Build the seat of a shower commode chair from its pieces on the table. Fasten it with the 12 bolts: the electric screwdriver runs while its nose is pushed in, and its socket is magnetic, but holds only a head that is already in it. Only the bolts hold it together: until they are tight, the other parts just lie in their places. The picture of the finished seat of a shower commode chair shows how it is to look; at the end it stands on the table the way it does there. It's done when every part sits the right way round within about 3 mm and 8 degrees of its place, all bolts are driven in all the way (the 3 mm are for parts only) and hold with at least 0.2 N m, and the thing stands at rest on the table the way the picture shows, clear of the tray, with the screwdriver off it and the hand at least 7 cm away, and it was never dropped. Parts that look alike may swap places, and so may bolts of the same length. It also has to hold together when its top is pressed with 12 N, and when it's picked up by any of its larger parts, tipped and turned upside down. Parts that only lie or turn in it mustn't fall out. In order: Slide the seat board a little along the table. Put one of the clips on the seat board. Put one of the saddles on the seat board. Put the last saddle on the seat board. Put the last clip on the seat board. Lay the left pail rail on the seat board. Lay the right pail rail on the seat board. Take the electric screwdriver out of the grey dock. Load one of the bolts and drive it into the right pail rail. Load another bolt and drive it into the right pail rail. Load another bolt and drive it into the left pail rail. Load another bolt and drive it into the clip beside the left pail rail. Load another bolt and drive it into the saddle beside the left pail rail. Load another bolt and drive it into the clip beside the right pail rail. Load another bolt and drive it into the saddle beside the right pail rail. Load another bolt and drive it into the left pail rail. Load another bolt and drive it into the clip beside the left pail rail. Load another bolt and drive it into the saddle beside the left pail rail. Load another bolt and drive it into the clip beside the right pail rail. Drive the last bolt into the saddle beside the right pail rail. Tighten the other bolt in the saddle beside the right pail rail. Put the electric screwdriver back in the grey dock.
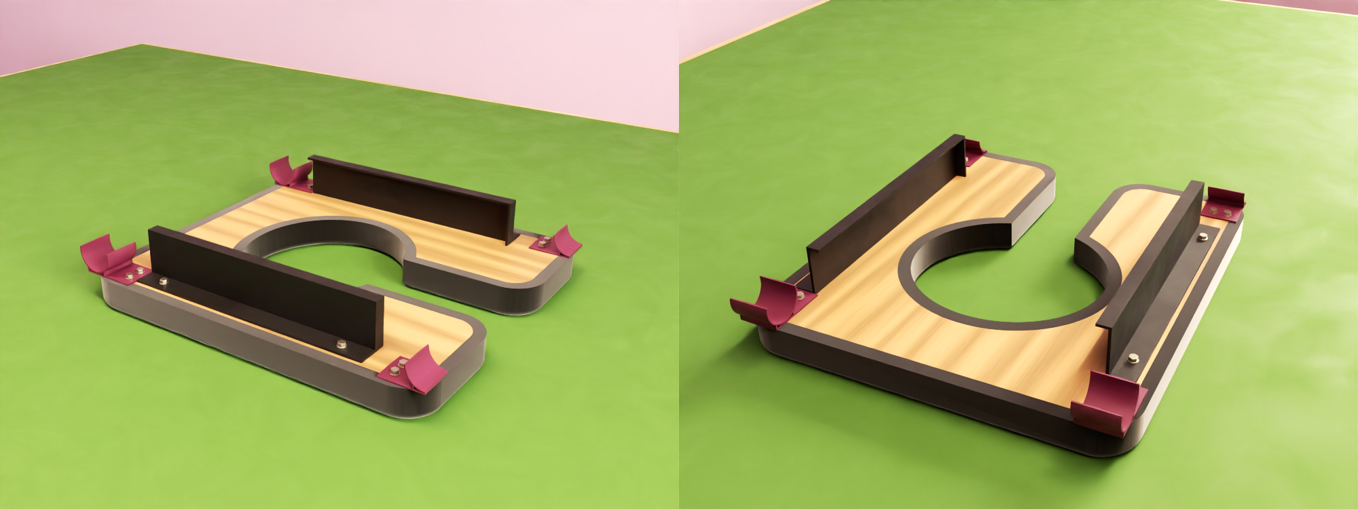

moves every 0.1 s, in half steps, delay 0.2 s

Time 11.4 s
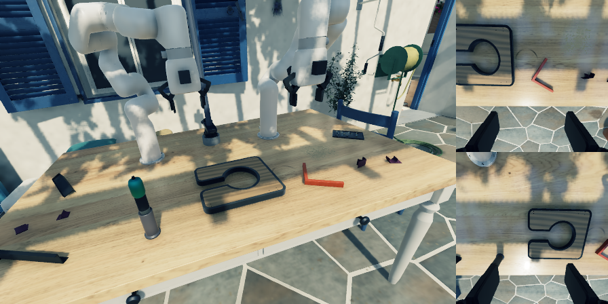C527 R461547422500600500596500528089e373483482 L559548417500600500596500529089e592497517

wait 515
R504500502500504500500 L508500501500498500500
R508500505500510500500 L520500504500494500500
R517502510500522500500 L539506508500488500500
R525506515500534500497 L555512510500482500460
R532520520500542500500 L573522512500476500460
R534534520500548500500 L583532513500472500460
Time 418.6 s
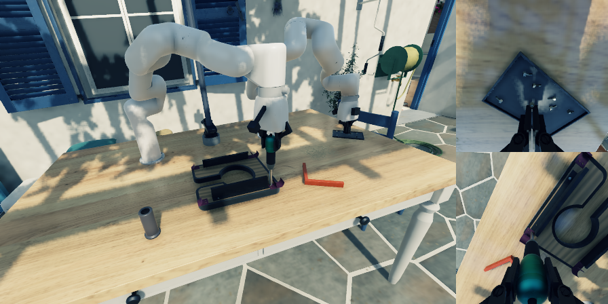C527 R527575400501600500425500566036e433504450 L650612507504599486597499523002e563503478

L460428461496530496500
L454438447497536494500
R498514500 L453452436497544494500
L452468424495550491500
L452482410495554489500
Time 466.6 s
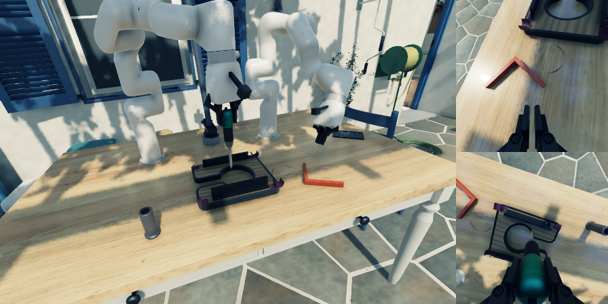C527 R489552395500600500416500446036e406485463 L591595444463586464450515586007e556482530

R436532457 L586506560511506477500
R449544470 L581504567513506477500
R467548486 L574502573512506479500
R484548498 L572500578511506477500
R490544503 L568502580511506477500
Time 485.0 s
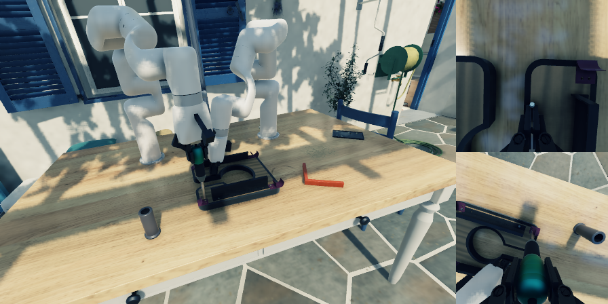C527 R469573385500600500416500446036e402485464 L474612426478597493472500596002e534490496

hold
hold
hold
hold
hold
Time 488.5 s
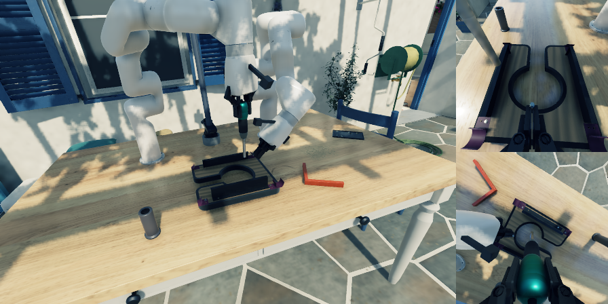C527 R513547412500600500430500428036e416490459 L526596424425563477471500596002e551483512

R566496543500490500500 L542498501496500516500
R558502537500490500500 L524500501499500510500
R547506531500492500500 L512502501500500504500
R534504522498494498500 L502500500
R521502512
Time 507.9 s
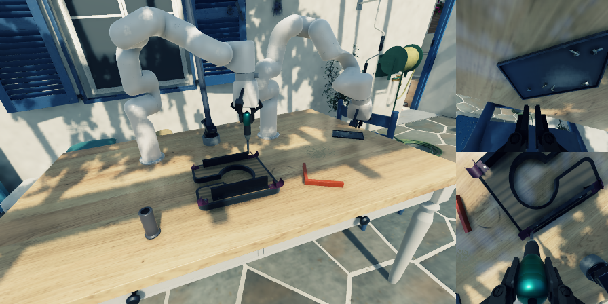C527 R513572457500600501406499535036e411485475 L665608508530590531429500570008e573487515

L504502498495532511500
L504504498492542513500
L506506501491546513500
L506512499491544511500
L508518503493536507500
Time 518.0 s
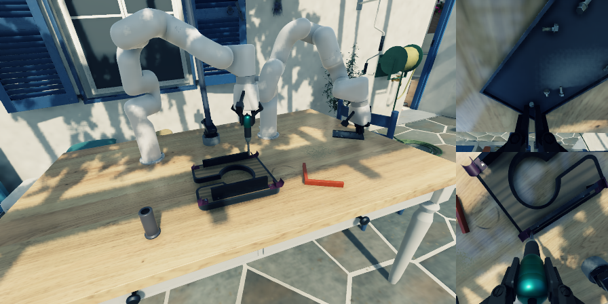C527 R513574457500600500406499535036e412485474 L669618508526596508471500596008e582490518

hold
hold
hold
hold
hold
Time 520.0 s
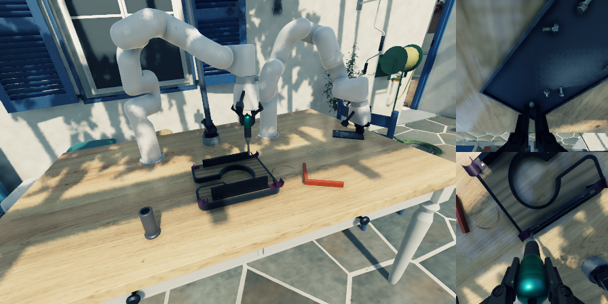C527 R513574457500600500406499535036e412485474 L669618508526596508471500596008e582490518

hold
L500500500500500500492
hold
R500502500
R498506500
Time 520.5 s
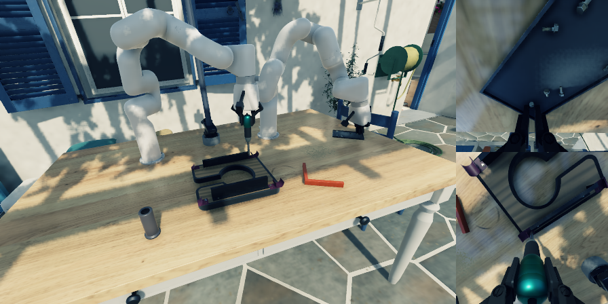C527 R513574457500600500406499535036e412485474 L669618508526596508471500596007e582490518

R498508502
R498510502
R498512502
R496512502
R496512502
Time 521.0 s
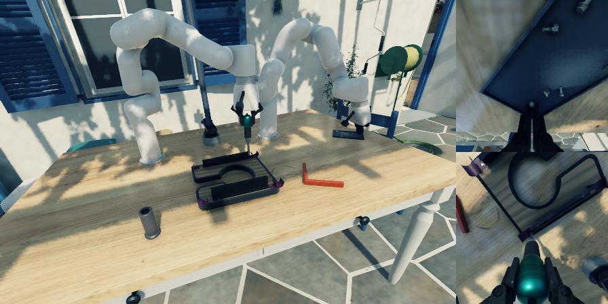C527 R513575457500600500406500535036e412485475 L669618508526596508471500596002e582490518

hold
R498512500
L500498500
L498494498
R496512500 L496482496
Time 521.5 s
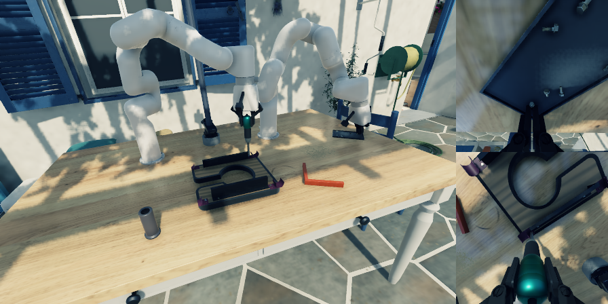C527 R513575457500600500406500535036e412485475 L669618508526596508471500596002e582490518

L489468493502500502500
L479450488502500504500
R498512502 L468438480499502506500
L457432473499502506500
L446432464501502508500
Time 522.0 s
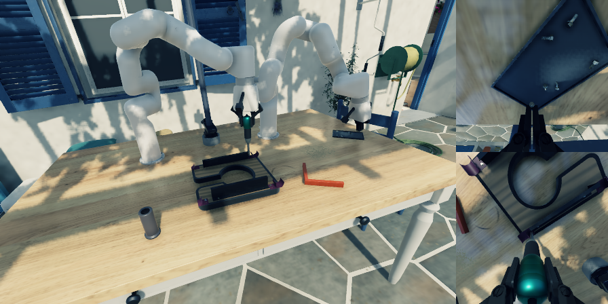C527 R513576457500600500406500535036e412485475 L666609506525597508471500596002e572486521

R496512500 L436446457501504512500
L429460448500504514500
R498514500 L420480441500504514500
L417490432498506514500
L419500435498506516500
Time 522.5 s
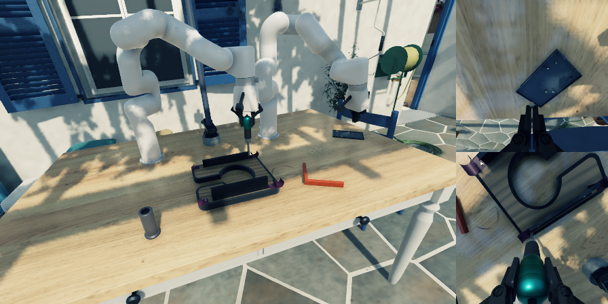C527 R513576457500600500406500535036e412485474 L650595495517598507474498597002e555482526

L419500429498504516500
L422502425498504514500
L424502421498506514500
L428502424498504514500
L428500422498504514500
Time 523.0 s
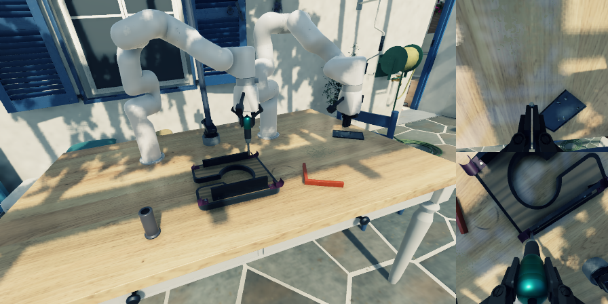C527 R513576457500600500406500535036e412485474 L626595474504600505480496598002e551481527

L428502424498504514500
L428500426499504512500
L421502431499504512500
L416500436497504512500
L410500444497504512500
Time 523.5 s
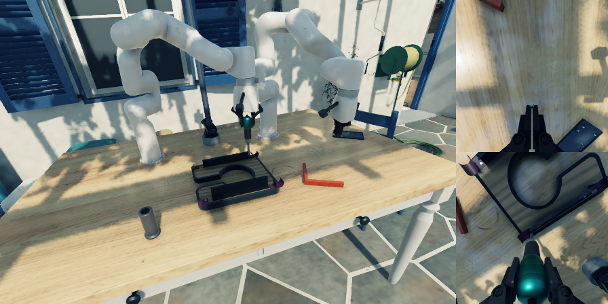C527 R513576457500600500406500535036e412485474 L606595454493600504484495598002e552482523

L407498447497504512500
L405498453497504512500
L406498457497504512500
L404498461497506512500
L403500465496504514500
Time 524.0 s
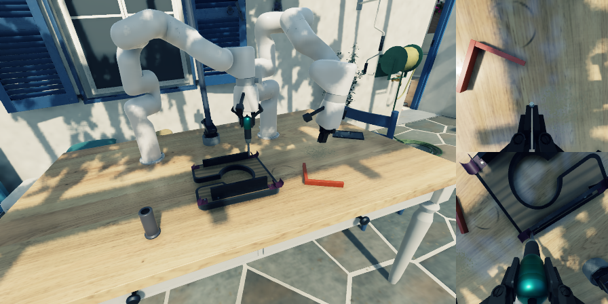C527 R513576457500600500406500535036e412485474 L581594440483598502488496599002e550482522

L398500473498504514500
L398500479496504514500
L395500484496506514500
L397500485496504514500
L396506480496504514500
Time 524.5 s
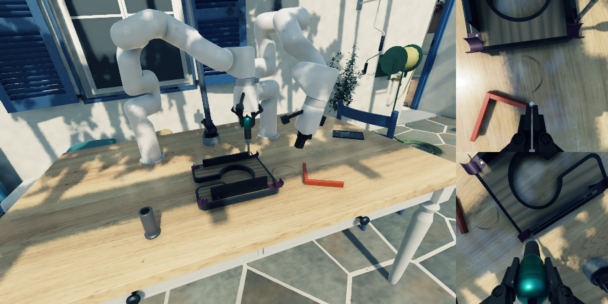C527 R513576457500600500406500535036e412485474 L557594433472596501492497600002e548482521

L404514475496504514500
L417524471497504512500
L433532470497502510500
L452544477497502508500
L472550483
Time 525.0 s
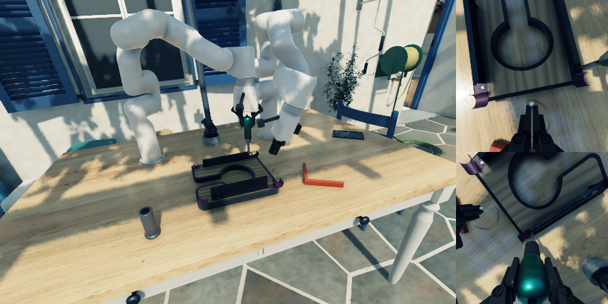C527 R513576457500600500406500535036e412485474 L532598427462592500497498600002e549483513

L487550491498500502500
L496544496
L502534498
L500524500
L502512498
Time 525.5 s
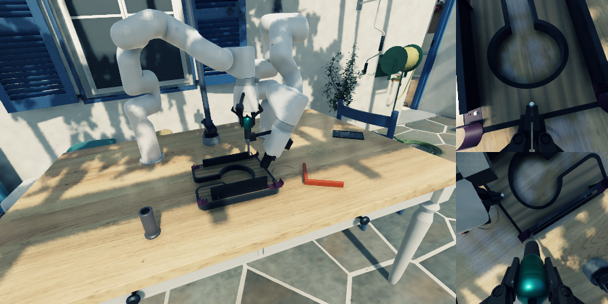C527 R513576457500600500406500535036e412485474 L526610424459591500497499600002e552486503

L502506500
hold
hold
hold
hold
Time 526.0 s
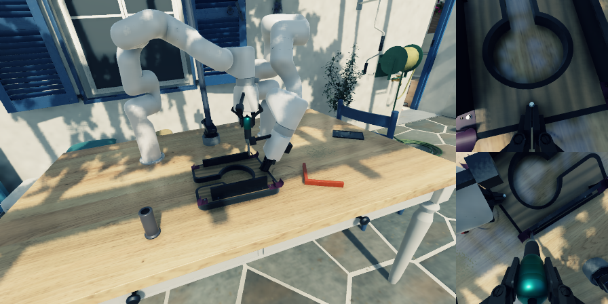C527 R513576457500600500406500535036e412485474 L526612424459591499497500600002e553486502

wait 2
R496508502
R496506502500498502500
R498504500500496502500
R498500500502496502500
R498496500502496502500
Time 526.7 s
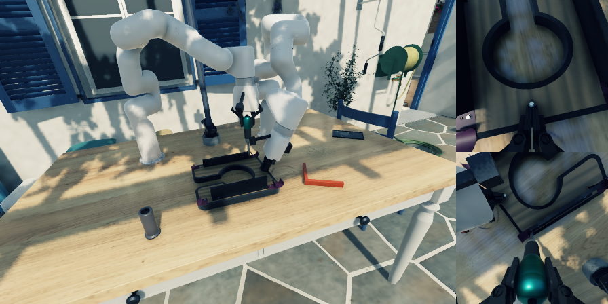C527 R513576457500600500406500533036e412485475 L526612424459591499497500600002e553486502

R500494500500496500500
R500490500500496502500
R500486500
R500484500
hold
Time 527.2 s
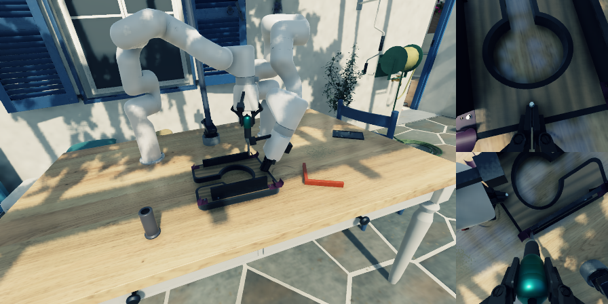C527 R513574457500600500405500531036e411485475 L526612424459591499497500600002e553486502

hold
hold
hold
hold
hold
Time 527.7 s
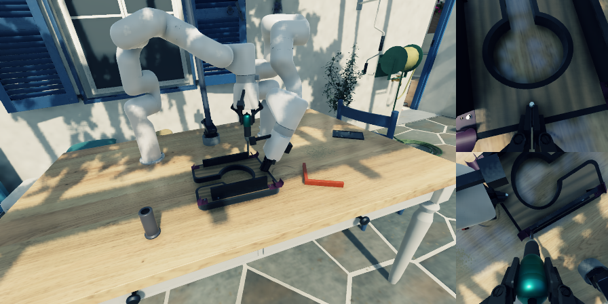C527 R513573457499600500405499531036e411485475 L526612424459591499497500600002e553486502

hold
hold
hold
hold
hold
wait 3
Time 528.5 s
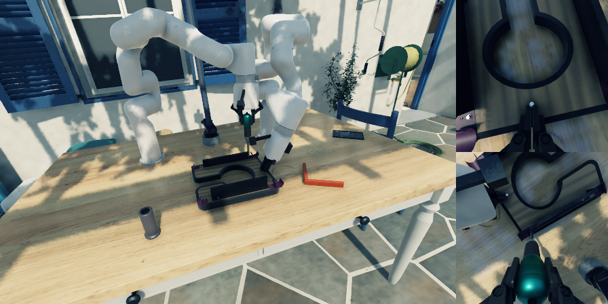C527 R513573457499600500405499531036e411485475 L526612424459591499497500600002e553486502

hold
hold
hold
hold
hold
hold
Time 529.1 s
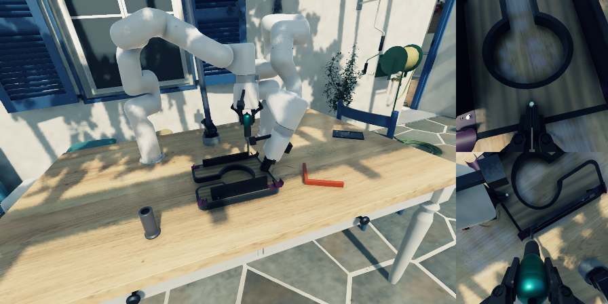C527 R513573457499600500405499531036e411485475 L526612424459591499497500600002e553486502

hold
R500492500 L502500500
R500482502 L502494500
R500466504 L504478500498498504500
R499452506 L506460499497494512500
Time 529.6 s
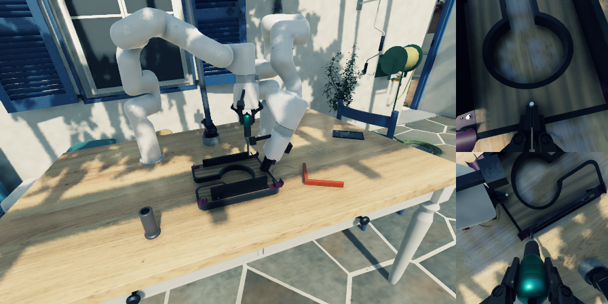C527 R513572457499600500405499531036e411485475 L526612424459591499497500600002e553486502

R502442502 L510450499496490522500
R507436493500498500500 L514450502494486532500
R513436477500494500500 L520454500491482543500
R523442456500490500500 L522464500490480551500
R529456439502488502500 L522476500492482551500
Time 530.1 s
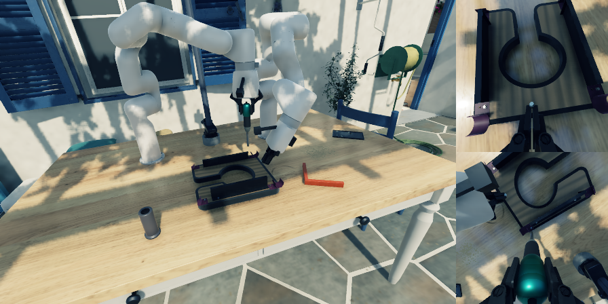C527 R514559457500600500404500529036e410484476 L528601424444582491488503599002e552484511

R534460425500486500500 L522484498493484547500
R537466424500486500500 L518492500496488540500
R536472428500486500500 L514496500497492528500
R534484431500488500500 L506500501498496516500
R531490437498488498500
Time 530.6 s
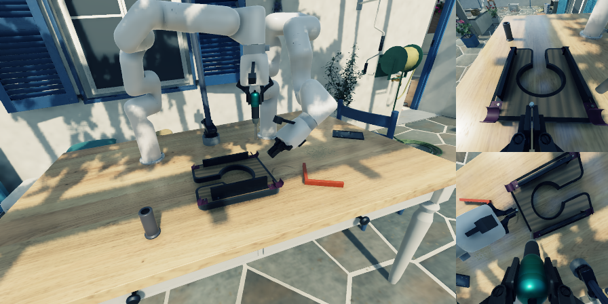C527 R522547440499600500402499518036e421490467 L534596424419553476473501596002e559486507

R528498447498490500500
R521502458500492500500
R517504470500494500500
R512504479498496498500
R507500491
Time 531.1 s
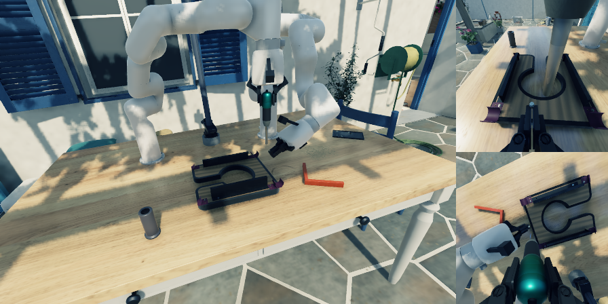C527 R529547425499600500400499508036e431497460 L534596424417549475471501596002e560486506

R502498496500498500500
hold
hold
hold
hold
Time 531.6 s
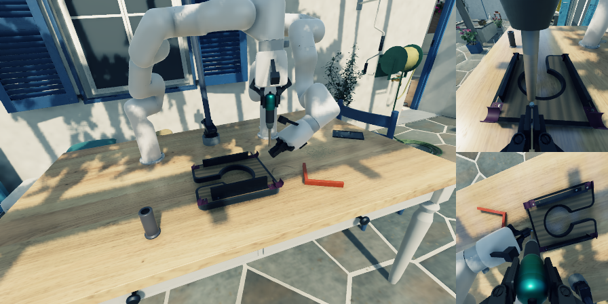C527 R530547423499600500400499506036e432498459 L534596424417549475472501596002e560486506

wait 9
L500496500
L500488500
L500484500
L500484500
L500486500
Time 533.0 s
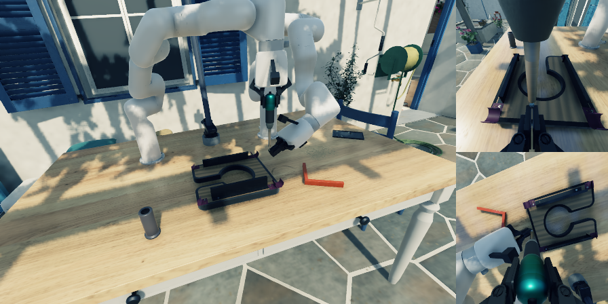C527 R530547423499600500400499506036e432498459 L534593424417549475471501596002e559485507

L502490500
L502492500
L500494500
L500494500
hold
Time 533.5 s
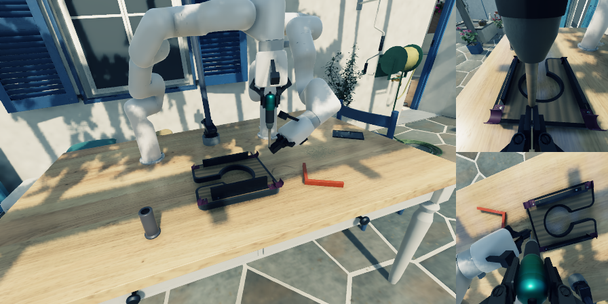C527 R530547423500600500400500506036e432498459 L534591424417549475471500596002e558485509

hold
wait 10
L500498500500500502500
hold
R500500500500486500500
R500500500500464500500
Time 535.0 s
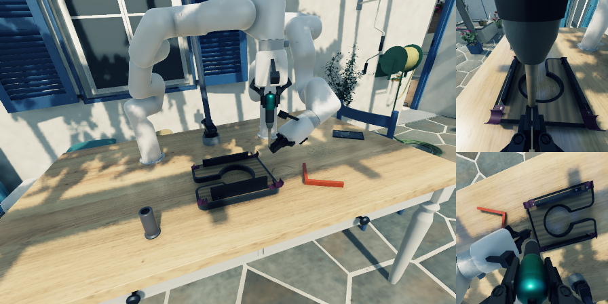C527 R530547423499600500400499506036e432498459 L534591424416549475472500596002e558485509

R500500500500448500500
R500500500500444500500
R498500500500444500500
R500500500500444500500e493500489
R500498500500460500500
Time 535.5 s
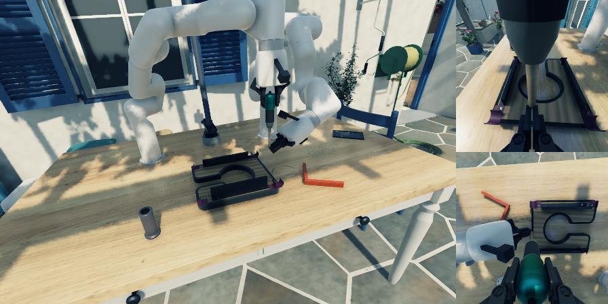C527 R530547423500600499405499468036e431498458 L534591424416549475472500596002e558485509

R500498500500482500500
L500500500
R500498500
hold
hold
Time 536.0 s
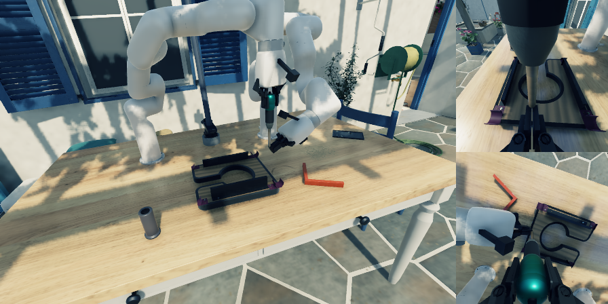C527 R530547423500600499415500447036e430498457 L534591424416549475472500596002e558485509

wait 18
L500500500500500500514
hold
hold
L504498500500500500497
L512496503500500498500
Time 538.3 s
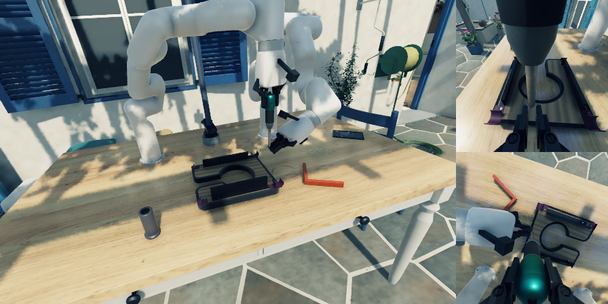C527 R530547423500600499415499447036e430498457 L534591424416549475472500596020e558485509

R496498502 L523492507502500498500
R485496504 L536492516508498497500
R469494509 L558496524519494494500
R448494512 L575502528525492489500
R424498518 L587510530532490485500
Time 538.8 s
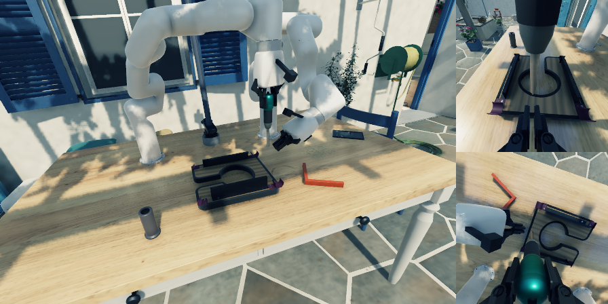C527 R526547424500600499416499446036e427495458 L545589428419554477468493595007e558484512

R407504522 L593514530538490484500
R399506525 L600518527538488482500
R396510527502500502500 L602518527536486482493
R394510527 L605518530536484480500
R398510527 L599514533532486481500
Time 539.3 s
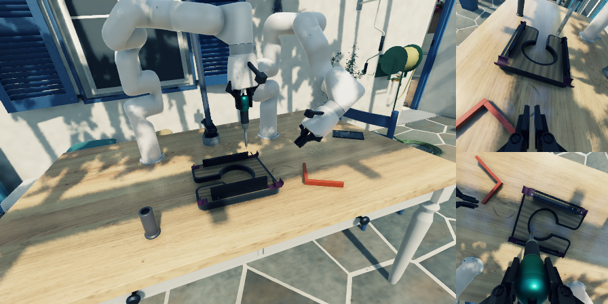C527 R503549430500600499416500446036e405483474 L568593435430570488456471585007e562485511

R398510527 L594510539530488481500
R398510529 L597508547528486481500
R398510527 L591508550526486483500
R400514527 L591508554526486483500
R409522524 L586506556526486483500e520504504
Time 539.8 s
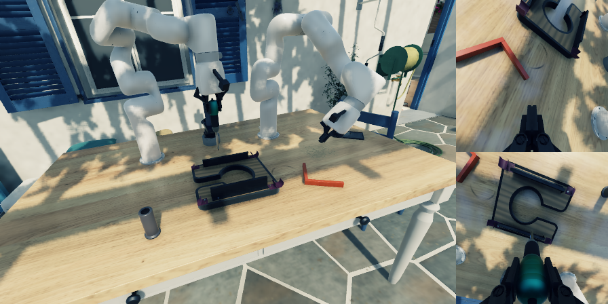C527 R475552438500600499415500447036e385483495 L594596447443582500439458568000e567486510

R421530519 L584502560524486481500
R438542513 L581500569524484481500
R461548506 L572498576522484480500
R478552500 L572500580522484480500
R493544493 L568500580520486480500
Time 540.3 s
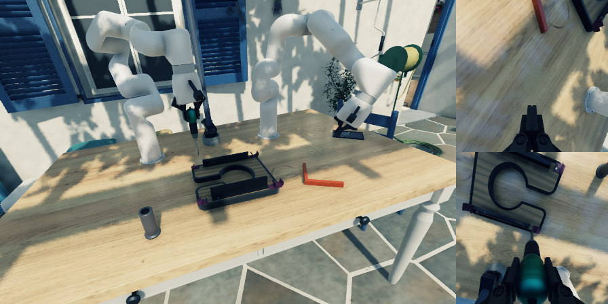C527 R456562442499600500416499447036e373488508 L617597465457589512423457547000e570486512

R499538494 L565502586523484478500
R503524494 L561498587521484476500
R502514496 L551500588521484474500
R500508496 L546500592521482472500
L540504591521480472500
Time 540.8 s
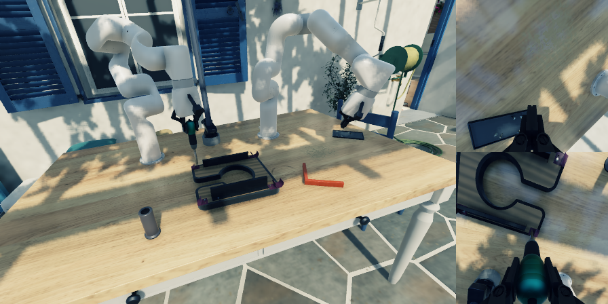C527 R456571441499600500415499447036e374487506 L634597488473593524410467527000e569485516

R500498500 L534512592521480472500
L530524592521480472500
L525538583517484472500
L520552575515486473500
L511558562512488479500
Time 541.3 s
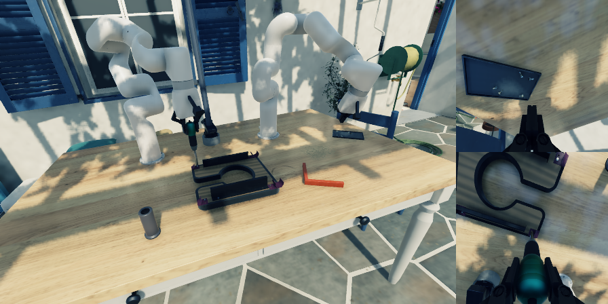C527 R456572440499600500415499447036e375487506 L643601512490592538401488505000e567484520

L505556543508492485500
L505542529503496490500
L500528516
L499514506500500498500
L498508502
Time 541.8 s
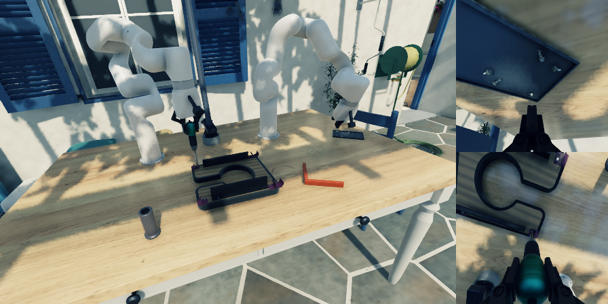C527 R456572440499600500415499447036e374487506 L645614524498590543400499497000e572486518

hold
hold
hold
L500500500
hold
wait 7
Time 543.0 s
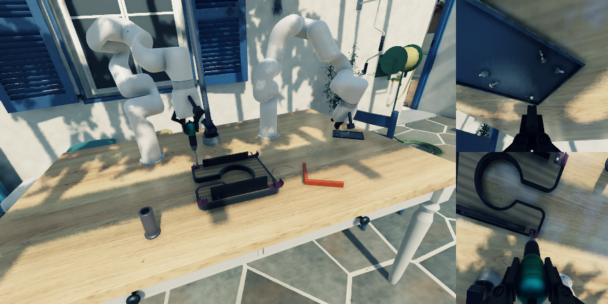C527 R456572440499600500415499447036e375487506 L645614524498590543400500497000e573486518

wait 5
L500502502
L502506502
L500510504
L500510504
L500510504
L500508500
L500504496
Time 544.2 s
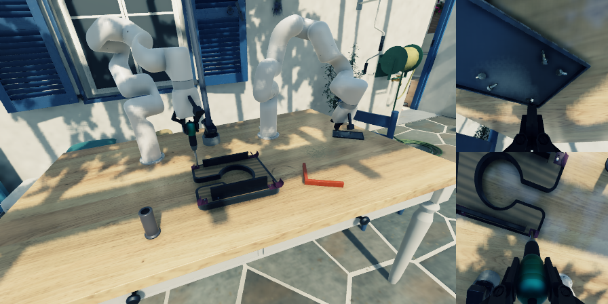C527 R456572440499600500415499447036e375487506 L645616525498590543400500497000e574487517

L501502490
L499502488
L501500490
L501496492
L499490492500500500514
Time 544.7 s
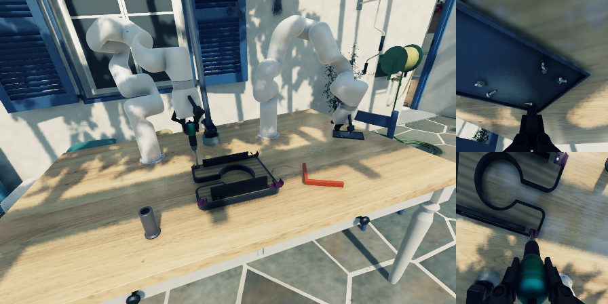C527 R456572440499600500415499447036e375487506 L645617522498590543400500497000e575487516

L501480490500500500509
L501472490
L501466488
L501468488
L501476490
